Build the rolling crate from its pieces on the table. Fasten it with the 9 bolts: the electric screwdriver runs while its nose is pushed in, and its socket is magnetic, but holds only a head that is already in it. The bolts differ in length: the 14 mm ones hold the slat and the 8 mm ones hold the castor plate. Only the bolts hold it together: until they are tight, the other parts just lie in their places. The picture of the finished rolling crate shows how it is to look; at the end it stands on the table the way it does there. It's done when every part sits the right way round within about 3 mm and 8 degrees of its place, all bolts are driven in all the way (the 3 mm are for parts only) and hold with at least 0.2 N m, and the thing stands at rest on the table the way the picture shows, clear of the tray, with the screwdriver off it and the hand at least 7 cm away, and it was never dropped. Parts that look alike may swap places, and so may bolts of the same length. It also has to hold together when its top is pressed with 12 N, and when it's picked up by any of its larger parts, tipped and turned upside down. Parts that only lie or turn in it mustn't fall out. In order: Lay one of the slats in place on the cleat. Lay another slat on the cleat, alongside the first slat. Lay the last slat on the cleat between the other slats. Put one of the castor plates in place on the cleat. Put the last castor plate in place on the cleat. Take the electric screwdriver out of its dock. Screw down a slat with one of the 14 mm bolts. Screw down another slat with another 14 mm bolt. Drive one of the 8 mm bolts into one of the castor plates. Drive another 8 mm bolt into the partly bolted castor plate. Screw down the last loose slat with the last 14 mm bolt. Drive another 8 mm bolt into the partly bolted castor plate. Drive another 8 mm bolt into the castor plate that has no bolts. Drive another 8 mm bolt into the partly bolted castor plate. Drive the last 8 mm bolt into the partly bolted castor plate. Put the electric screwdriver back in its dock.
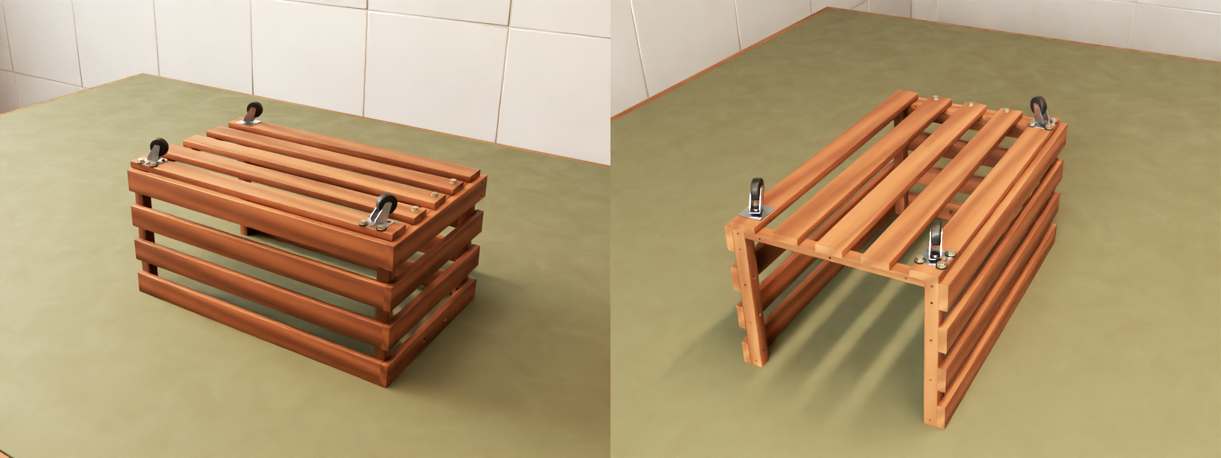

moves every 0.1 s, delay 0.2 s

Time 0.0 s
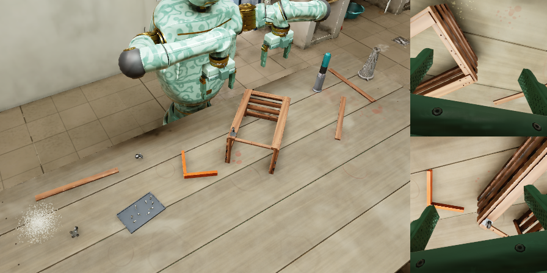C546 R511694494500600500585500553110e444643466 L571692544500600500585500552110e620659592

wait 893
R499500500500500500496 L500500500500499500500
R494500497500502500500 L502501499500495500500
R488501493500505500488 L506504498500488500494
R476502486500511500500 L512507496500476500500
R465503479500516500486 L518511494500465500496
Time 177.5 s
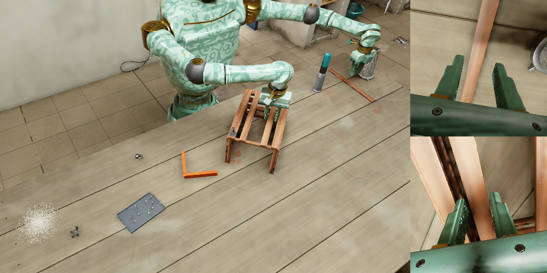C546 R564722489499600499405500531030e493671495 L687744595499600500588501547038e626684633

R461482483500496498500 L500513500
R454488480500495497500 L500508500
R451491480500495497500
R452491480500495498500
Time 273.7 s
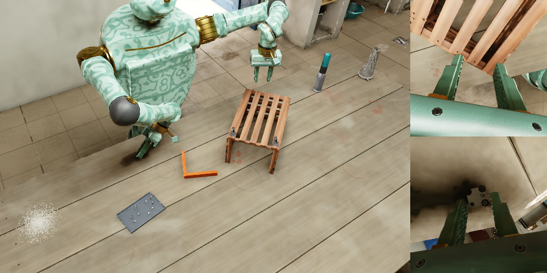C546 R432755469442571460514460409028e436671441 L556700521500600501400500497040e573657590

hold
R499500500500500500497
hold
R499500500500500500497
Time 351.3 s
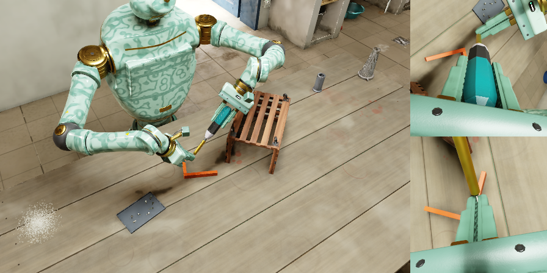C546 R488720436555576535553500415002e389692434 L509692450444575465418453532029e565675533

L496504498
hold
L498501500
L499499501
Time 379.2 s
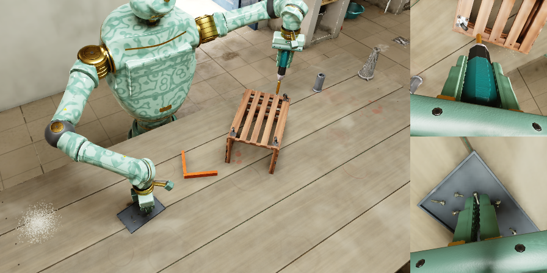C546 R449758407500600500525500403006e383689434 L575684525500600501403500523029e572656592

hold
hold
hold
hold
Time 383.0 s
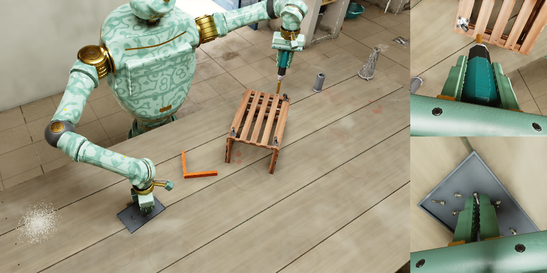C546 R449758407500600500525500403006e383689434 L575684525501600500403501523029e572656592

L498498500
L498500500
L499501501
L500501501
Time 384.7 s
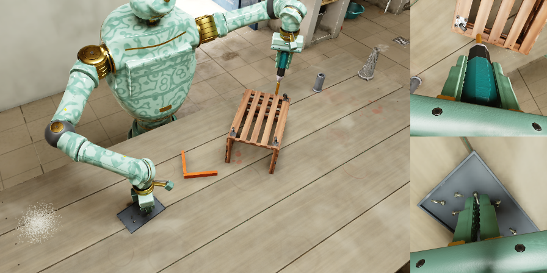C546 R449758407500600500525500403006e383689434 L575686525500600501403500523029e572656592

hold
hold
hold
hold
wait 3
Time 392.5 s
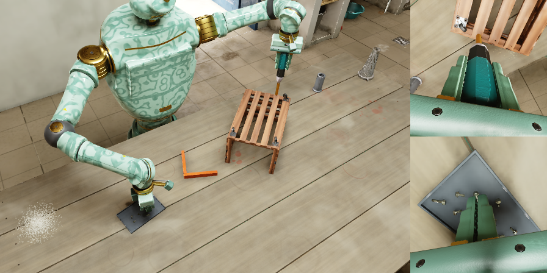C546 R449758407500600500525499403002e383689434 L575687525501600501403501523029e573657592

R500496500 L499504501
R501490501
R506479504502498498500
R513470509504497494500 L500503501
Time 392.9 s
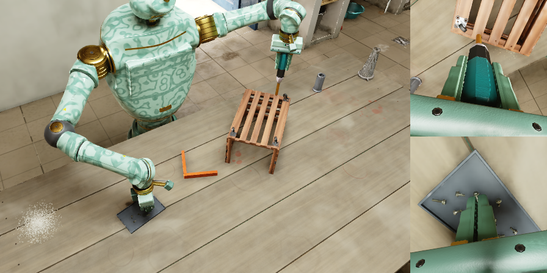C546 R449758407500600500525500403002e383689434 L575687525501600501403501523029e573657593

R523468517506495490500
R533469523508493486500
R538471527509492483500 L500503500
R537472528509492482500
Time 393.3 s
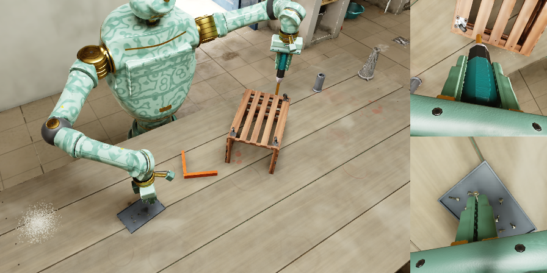C546 R454747411508600504529502404002e382685433 L575688525501600501403501523029e573657593

R536471528509492482500
R536469527508493482500
R535470526508493482500
R534472524507493483500
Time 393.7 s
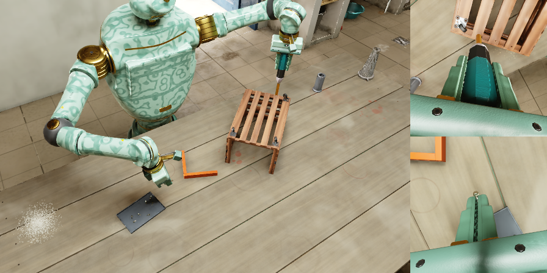C546 R470735422531593519541505409002e384687433 L575688525501600501403500523029e573657592

R529475521506495485500
R524479518504496487500 L499504501
R516486513503497491500
R510493508502498495500 L499503500
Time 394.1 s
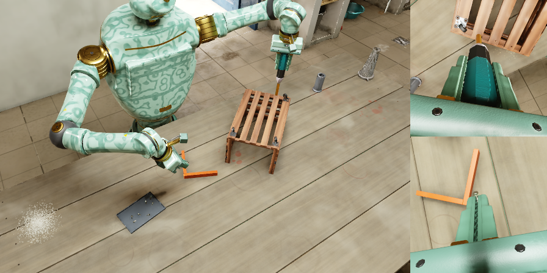C546 R484723432549582531550503414002e387690433 L575688525501600501403500523029e573657592

R505497503501500497500 L500503500
hold
hold
hold
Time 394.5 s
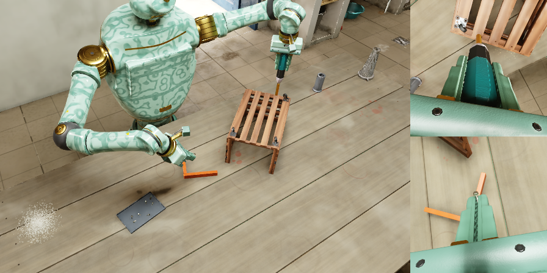C546 R489720436555576535553500415002e389692433 L575688525501600501403501523029e573657592

hold
L500504501
hold
hold
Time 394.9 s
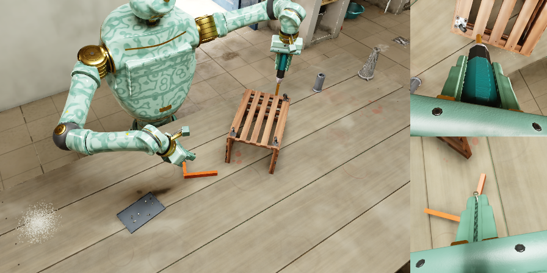C546 R489720436556575535553500415002e389692433 L575688525501600501403500523029e573657593

R500499500
hold
hold
L500504500
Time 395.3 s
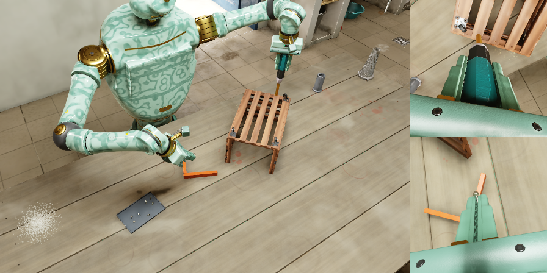C546 R489720436556575535553500415002e389692433 L575688525501600501403500523029e573658593

hold
hold
hold
hold
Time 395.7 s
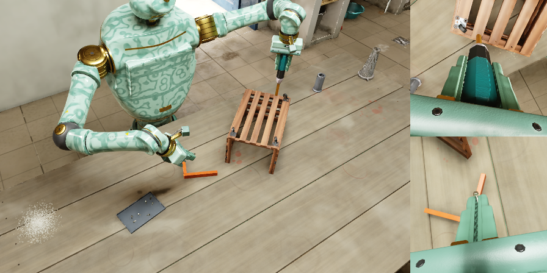C546 R489719436556575535553500415002e389692433 L575688525501600501403500523029e573657593

L499504501
hold
hold
hold
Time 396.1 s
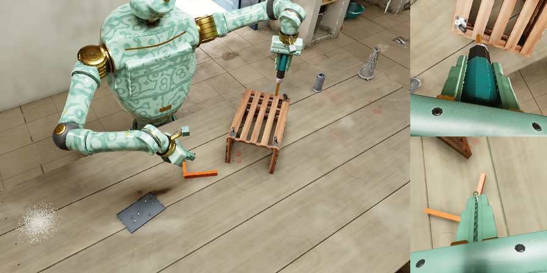C546 R489719436556575535553500415002e389692433 L575689525501600501403501523029e573658593

hold
hold
hold
L500504501
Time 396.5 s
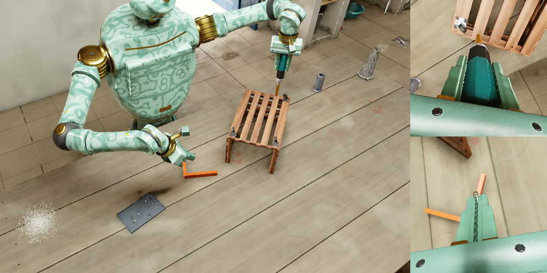C546 R489719436556575535553500415002e389692433 L575689525501600501403501523029e573658593

hold
hold
hold
hold
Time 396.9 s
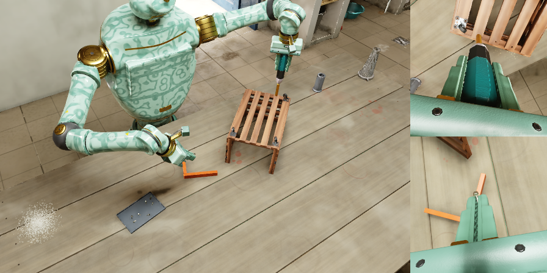C546 R489719436556575535553500415002e389692433 L575689525501600501403501523029e573658593

hold
hold
hold
hold
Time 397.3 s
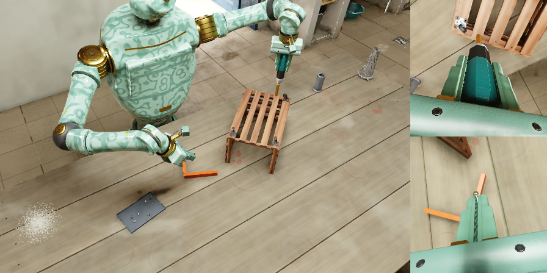C546 R489719436556575535553500415002e389692433 L575689525501600501403500523029e573658593

hold
hold
hold
hold
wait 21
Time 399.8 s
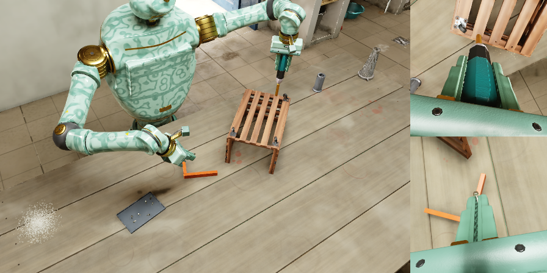C546 R489719436556575535553500415002e389692433 L575689525501600501403500523029e573658593

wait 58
L501501501500500502500
L503498502499500504500
L506498505497500506500
L509500507494500509500
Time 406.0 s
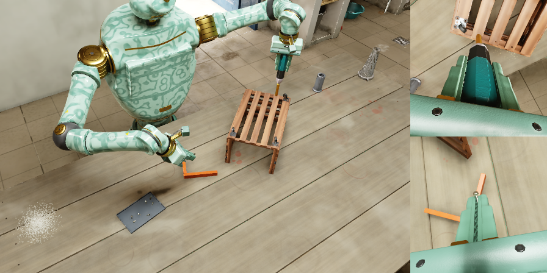C546 R489719436556575535553500415002e389692433 L575689525500600501403500523029e573658593

L512501509493500511500
L513502509493500512500
L512503509494500512500
L510503508494500510500
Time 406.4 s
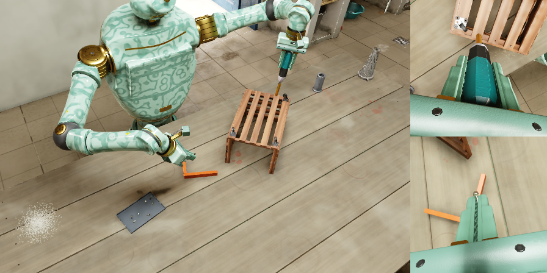C546 R489719436556575535553500415002e389692433 L579688527488599493403490523029e572661597

L508503507495500509500
L507502505496500507500
L504500503498500505500
L502498502
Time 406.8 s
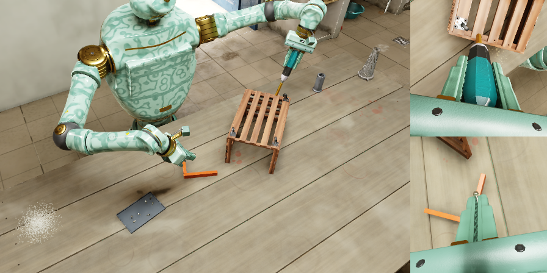C546 R489719436556575535553500415002e389692433 L584689531473595483406478525029e571664601

L500495501
L499492501
L499488501
L500485501499500501500
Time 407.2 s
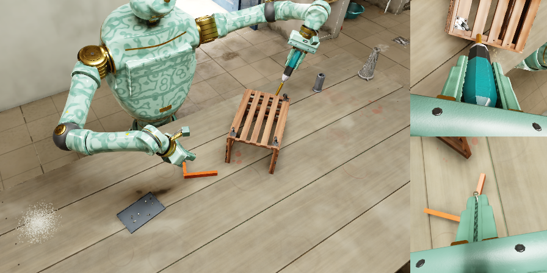C546 R489719436556575535553500415002e389692433 L585690531470594482407474525029e571664601

L496482494499500502500
L488478485499500502500
L478479474498500503500
L469485467497500503500
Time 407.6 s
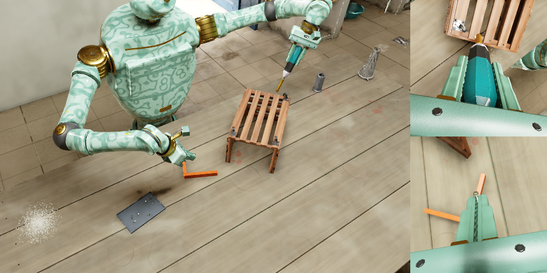C546 R489719436556575535553500415002e389692433 L585684531468593481407473525029e571662600

L465489463497500504500
L463490461497500505500e504491478
Re501503500 L463490461497500505500
L464490462497500504500e503492474
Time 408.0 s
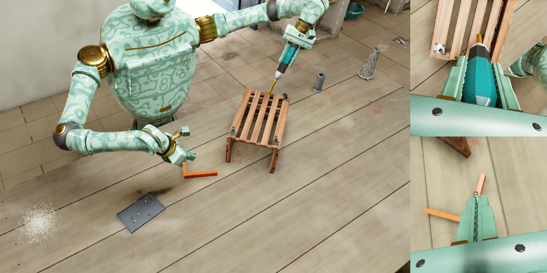C546 R489719436556575535553500415002e389692433 L573677517464591479408470526029e573659592

L465492461497500505500
L464493460496500505500
L464498461497500505500
L464500460497500505500
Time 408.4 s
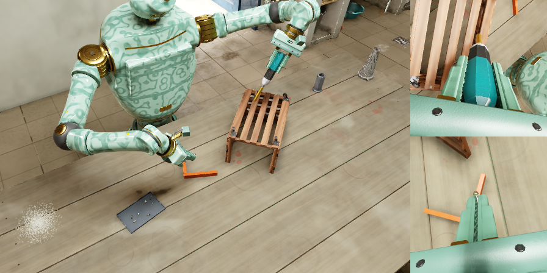C546 R489719436556575535553500415002e389691434 L558674500458588476410465527029e574655580

L464503460497500505500e498499469
Re500503498 L464506461496500504500
L464508462496499504500e497504469
L466513462497499505500
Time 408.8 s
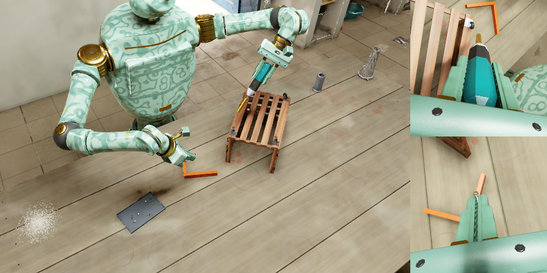C546 R489720436556575535553500415002e389691434 L543674484453584473413460529029e574655566

L467512462497500505500
L466513464496500504500
L466514465496500504500
L468514467497500504500
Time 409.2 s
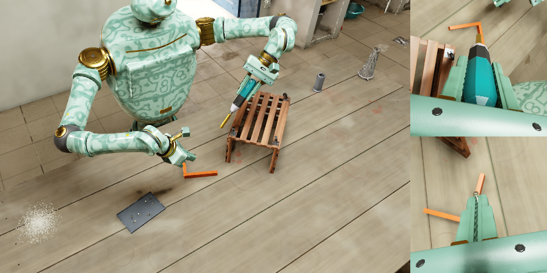C546 R489719436556575535553500415002e389693433 L529679467448579469415456530029e572657552

L472515473498500503500
L477516482498499502500
L484514490
L490510494
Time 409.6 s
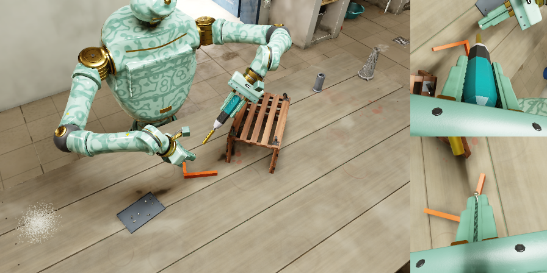C546 R489720436556575535553500415002e389693433 L515686454444576467418453532029e568661539

L495506497
hold
hold
hold
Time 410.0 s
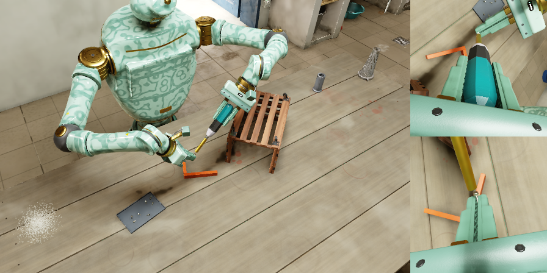C546 R489719436556575535553500415002e389693433 L510691450443575466418453532029e567664536

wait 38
L500499500
L499500499
L499500499
hold
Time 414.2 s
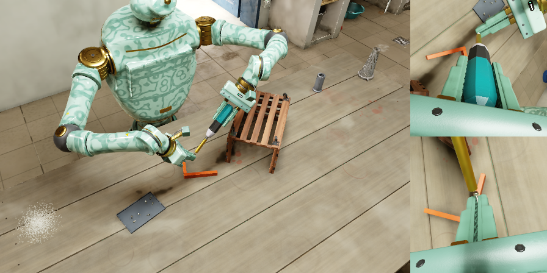C546 R489719436556575535553500415002e389693433 L510691450443575465418453532029e567664536

L499499500
L499500500
L499500500
L499500500
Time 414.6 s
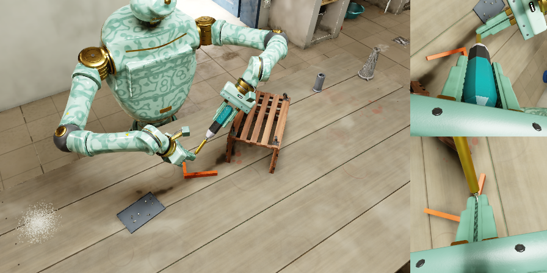C546 R489719436556575535553500415002e389693433 L510691450443575465418453532029e567665535

hold
hold
R500498501
hold
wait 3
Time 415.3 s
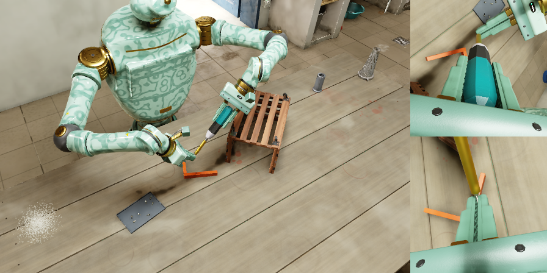C546 R489720436556576535553500415002e389693433 L510692449443575465418453532029e566665535

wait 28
L498500500
L498499500
L497499500
hold
L498499501
L498500500
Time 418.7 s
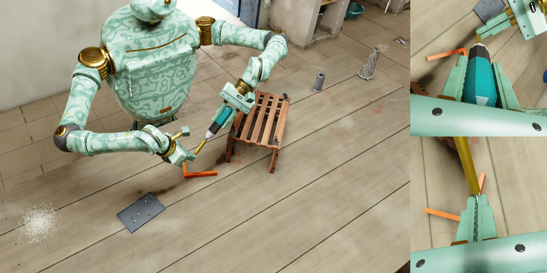C546 R489720436555576535553500415002e389693433 L510692449444575465418453532029e566665535

L497502499
L496504498
L496504498
L497503498
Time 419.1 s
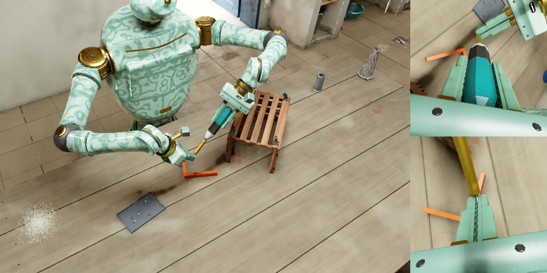C546 R488720436555576534553500415002e389693433 L509692449444575466418453532029e566665534

L498502499
L499501500
L500499501499500500500
L500498501
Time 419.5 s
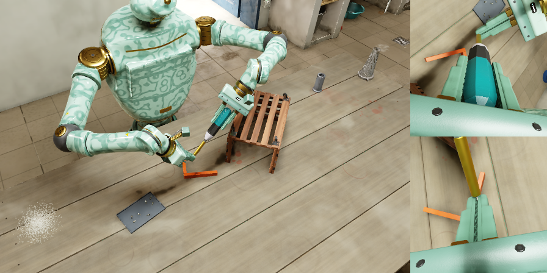C546 R488720436555576534552500415001e389693433 L509693449443575466418452532029e566665534

hold
hold
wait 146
R500499502500499500515
R500499502500499500508
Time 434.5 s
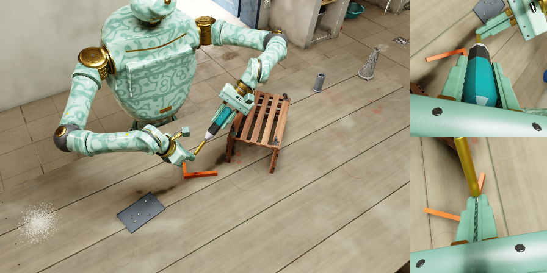C546 R489720436555576534553500415002e389693433 L509692449443575466418453532029e566665534

hold
hold
R499499500
R495497498500501500500 L502493501
R490495494501502501500 L505486503
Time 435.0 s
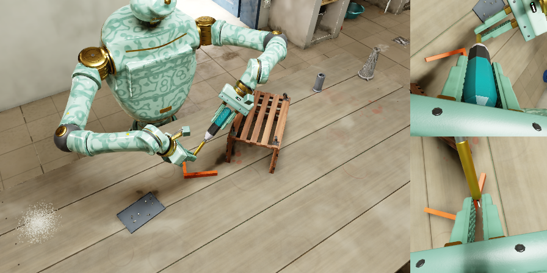C546 R489720436555576535553500415011e389693433 L509693449443575466418453532029e566665534

R482499491504510507500 L509475509500500499500
R476506489509520515500 L514467517501500498500
R475513489512528521500 L521472529503500495500
R476518491512533523500 L527483541505500492500
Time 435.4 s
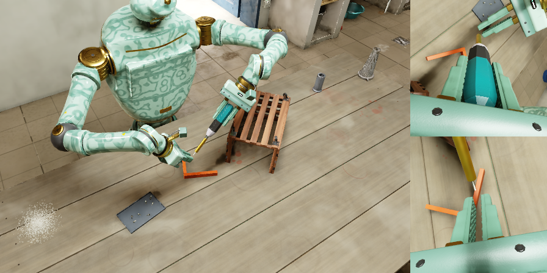C546 R485719434554577533548504412009e386692433 L511688450444575466418453532029e566663535

R477520492511536523506 L531492547506500490500
R476519492510537522503 L532496548507500489500
R476519491508537521500 L532497548508500489500
R477519490507539521500 L532497549508500489500
